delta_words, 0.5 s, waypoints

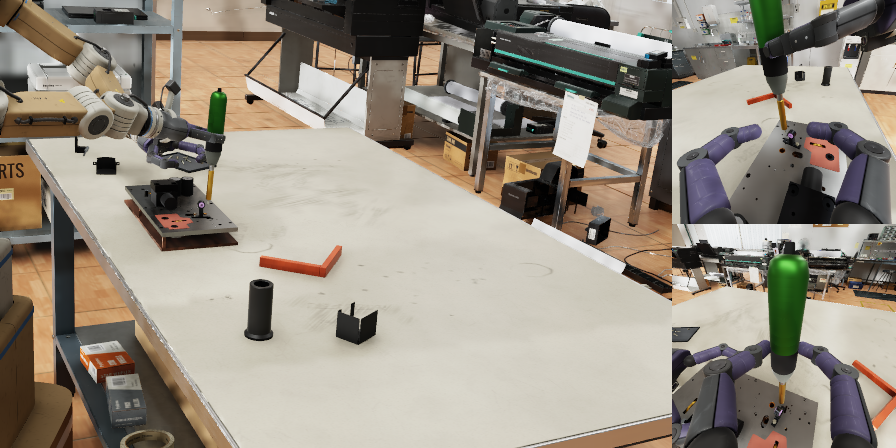R -211 484 1884, 67 27 69, 71 1 -70, 27, tips 0 -21 145, 0 22 146. L -259 559 1927, 70 18 -69, -70 1 -71, 47, tips 0 32 130, 0 -32 131. Base. Camera 1457, 3 33 94, 100 -8 0

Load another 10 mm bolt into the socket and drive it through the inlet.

R left 4 down 20 tipaway 1 tipright 1 close 14t500528488i500460477 L left 1 away 1 open 1t500500500i500500500 B500500500
